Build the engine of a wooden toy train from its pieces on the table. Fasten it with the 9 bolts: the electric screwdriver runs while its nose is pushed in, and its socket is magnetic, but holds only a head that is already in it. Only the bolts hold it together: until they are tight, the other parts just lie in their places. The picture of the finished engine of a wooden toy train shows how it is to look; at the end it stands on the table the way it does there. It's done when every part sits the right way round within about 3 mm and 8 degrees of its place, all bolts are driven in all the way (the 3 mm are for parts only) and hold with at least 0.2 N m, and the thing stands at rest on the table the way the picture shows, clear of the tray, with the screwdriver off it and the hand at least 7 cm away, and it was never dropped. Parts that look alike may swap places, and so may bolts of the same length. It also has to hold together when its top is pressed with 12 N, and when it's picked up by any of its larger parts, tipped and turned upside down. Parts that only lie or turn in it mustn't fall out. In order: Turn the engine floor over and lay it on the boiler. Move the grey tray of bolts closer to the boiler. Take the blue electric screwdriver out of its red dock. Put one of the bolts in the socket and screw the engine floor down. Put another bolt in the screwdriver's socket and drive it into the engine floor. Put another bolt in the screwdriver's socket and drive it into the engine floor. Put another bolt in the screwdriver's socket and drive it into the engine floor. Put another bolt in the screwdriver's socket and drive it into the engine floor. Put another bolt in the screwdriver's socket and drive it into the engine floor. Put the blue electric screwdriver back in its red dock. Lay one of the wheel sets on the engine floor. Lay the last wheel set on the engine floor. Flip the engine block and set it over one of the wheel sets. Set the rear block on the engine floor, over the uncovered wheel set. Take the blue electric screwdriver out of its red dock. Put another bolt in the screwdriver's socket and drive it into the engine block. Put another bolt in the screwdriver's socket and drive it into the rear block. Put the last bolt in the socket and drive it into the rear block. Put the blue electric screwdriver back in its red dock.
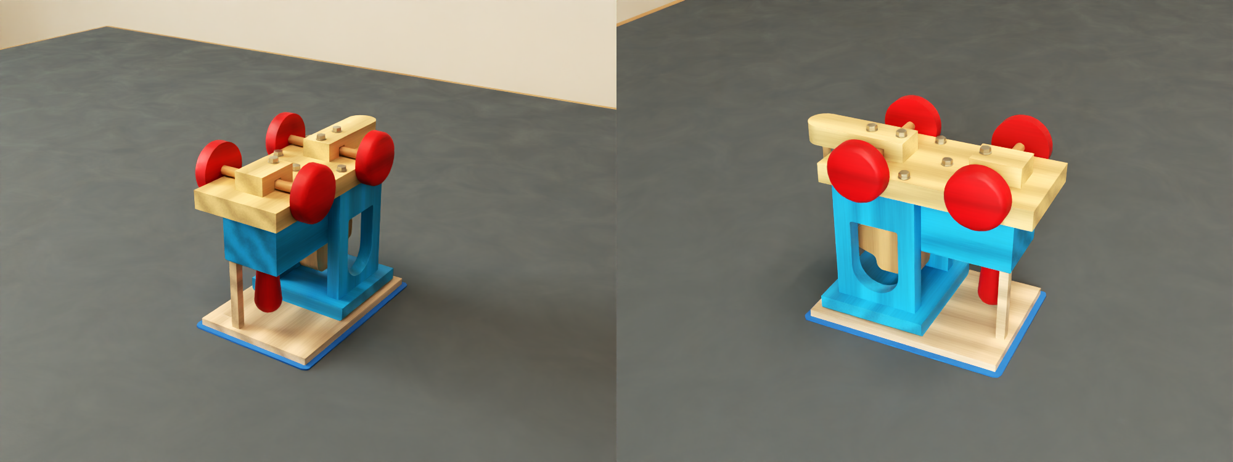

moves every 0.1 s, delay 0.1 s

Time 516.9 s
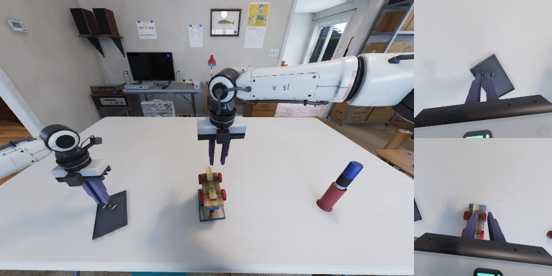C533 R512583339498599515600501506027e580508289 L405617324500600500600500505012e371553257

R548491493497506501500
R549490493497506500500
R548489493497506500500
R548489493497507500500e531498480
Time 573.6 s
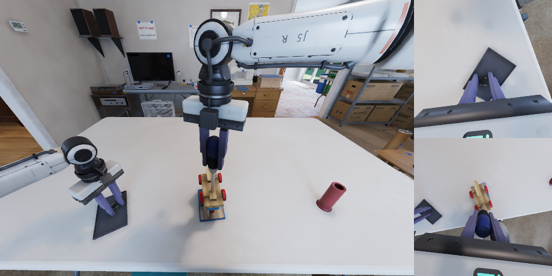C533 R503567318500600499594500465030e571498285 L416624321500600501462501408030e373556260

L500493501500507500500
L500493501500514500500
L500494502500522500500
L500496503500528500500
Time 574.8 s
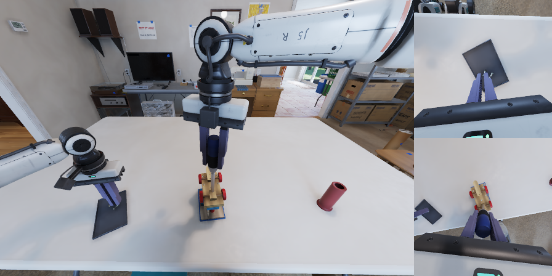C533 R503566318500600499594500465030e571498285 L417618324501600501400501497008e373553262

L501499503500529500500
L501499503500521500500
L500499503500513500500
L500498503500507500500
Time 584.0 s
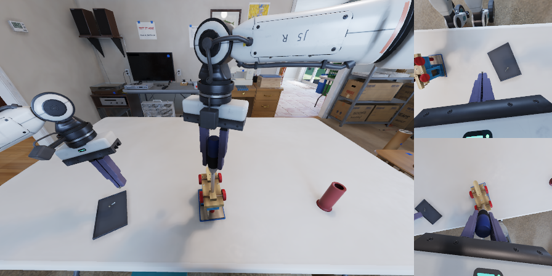C533 R503566318500600499594500465030e571498285 L434590323527596502407527474002e374548265

L543482502490471486500
L549492502489471486500e506502509
Re500501501 L552499501488471485500
L552500501486472485500
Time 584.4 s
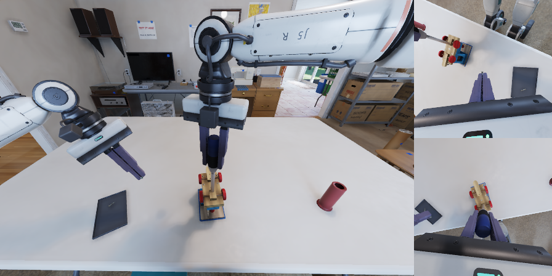C533 R503566318500600499594500465030e571498285 L455584324545589503435535433002e377548269

L551499501485473485500
L551499501484473486500
R500508500 L551498501482474486500
L551499500481475485500
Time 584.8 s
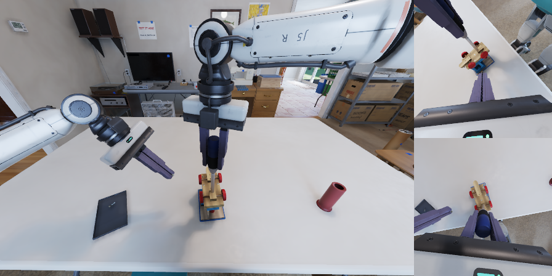C533 R503566318500600499594500465030e571498285 L477584324562579503475524406002e382552274

L548500500482477486500
L543502501485482488500
L538505501489488491500
L530511501494493496500
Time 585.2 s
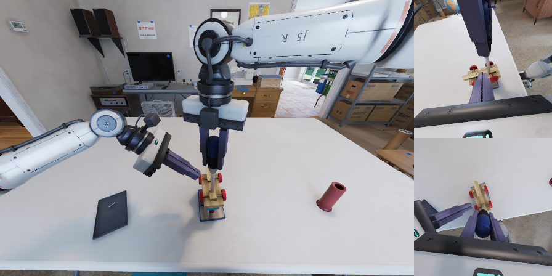C533 R503566318500600499594500465030e571498285 L497584324573568505504503400002e388557279

L521515501498497499500
L512517502
L505517502500500499500
L502515501
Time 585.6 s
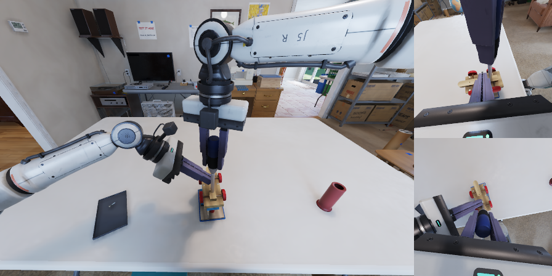C533 R503566318500600499594500465030e571498285 L503591324574567505506501400002e391561280

L501514501
L500512501
L499509501
L499507502
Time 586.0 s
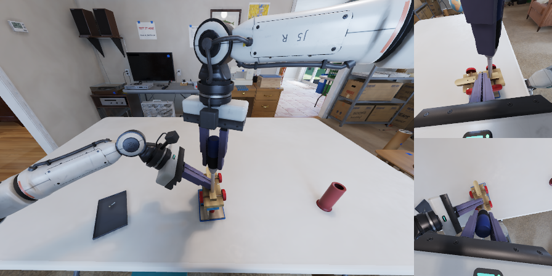C533 R503566318500600499594500465030e571498285 L503596324574567505506501400002e391563280

L500505502
L501503501
L500502500
hold
hold
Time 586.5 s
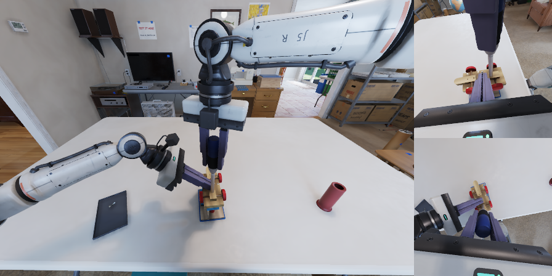C533 R503566318500600499594500465030e571498285 L504597324575566506507501400002e391564280

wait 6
R500507500
R500505500
R500501500
R500495500
R500488501 L500501500
R500479501 L500499500500500501500
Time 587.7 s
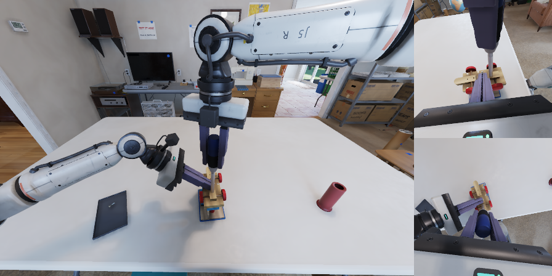C533 R503565318500600499594500465030e571497284 L504597324575566505506501400002e391564279

R500471499 L500494500
R499470497 L500488500
R497474493 L500484500
R495479488 L498482500500500498500
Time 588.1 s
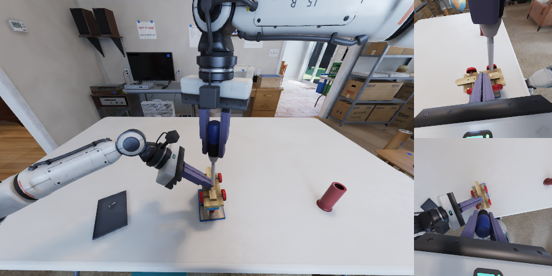C533 R503553317499600499594500465030e569493281 L503593324574567505507501400002e391562280

R492487480 L493483499500500494500
R489493473 L489486495500501489500e483504483
R488496471 L489491487501501485500
R489497473 L491496479501501482500
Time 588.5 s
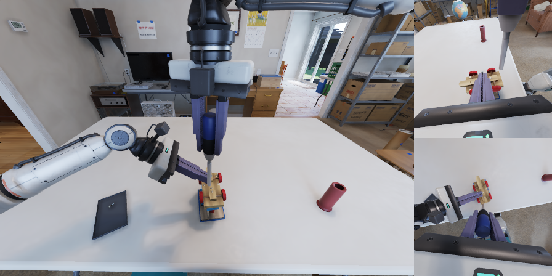C533 R499548308500600499594500465030e568489278 L500587323581558505506500400002e385564273

R491499479 L495500472501502481500
R494499486 L498501468501502480500
R497499494 L499502468500502480500
R498499498 L498502469500501482500
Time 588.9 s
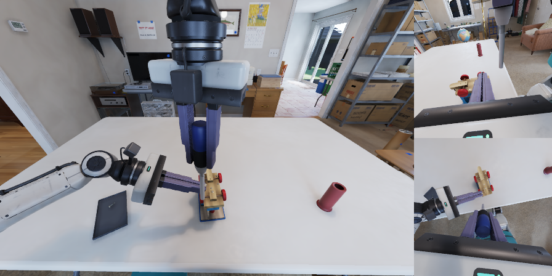C533 R496548300500600499594500465030e567488277 L498586310595532504504501400002e377573256

L498501474501501485500
L498501481501501488500
R501500500 L499500490500501493500
L500500496
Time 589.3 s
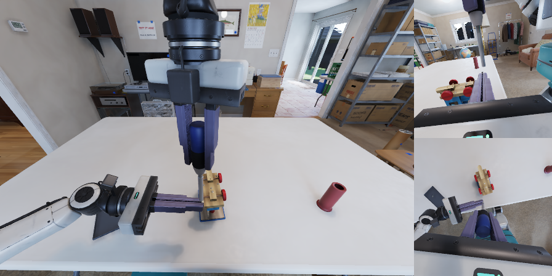C533 R495548300500600499594500465030e567488277 L497587300599512504504500400002e375580246

hold
hold
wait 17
R500501500
R500504500
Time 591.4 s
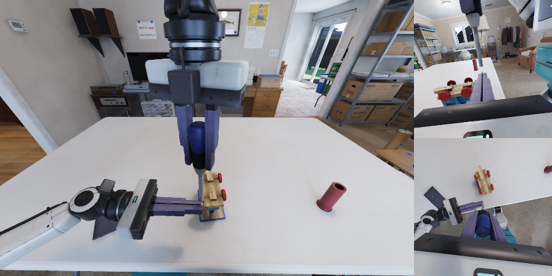C533 R496548300500600499594500465030e567488277 L497587300599511503503500400002e375580246

R500507500
R501508500
R501507500500498500500 L500499500
R500505500500495500500
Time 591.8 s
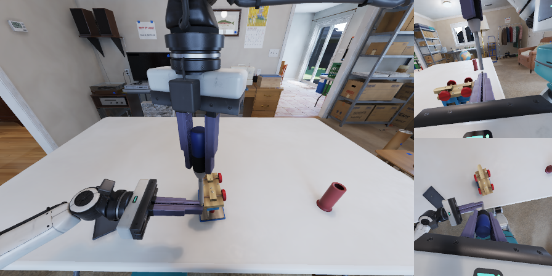C533 R496551300500600499594500466030e568489278 L497587300599511503503500400002e375580246

R500503500500488500500
R500502499500479500500
R500501499500473500500e501506505
R501501500500472500500
